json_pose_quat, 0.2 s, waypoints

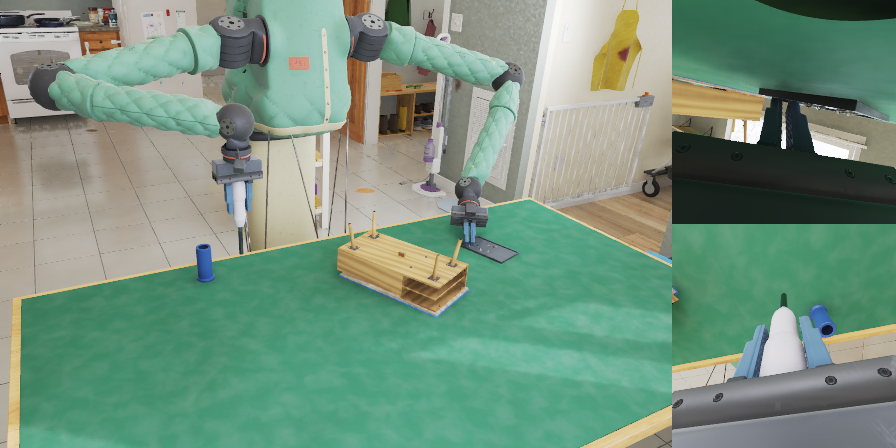R 608 -402 232, 0 0 -100, -1 -100 0, 35. L 654 303 18, 73 -50 -47, 57 82 0, 6. Base. Camera 1829 -773 766, -81 42 -42, 45 89 2
{"right": {"position": [0.608, -0.402, 0.232], "rotation": [0.002, 1.000, -0.003, -0.002], "gripper": 0.035}, "left": {"position": [0.654, 0.303, 0.018], "rotation": [0.491, 0.253, 0.819, -0.153], "gripper": 0.006}, "base": [0.000, 0.000, 0.000]}

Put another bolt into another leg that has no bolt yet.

{"right": {"position": [0.608, -0.402, 0.233], "gripper": 0.000}, "left": {"position": [0.654, 0.301, 0.026], "rotation": [0.486, 0.253, 0.823, -0.154], "gripper": 0.000}}
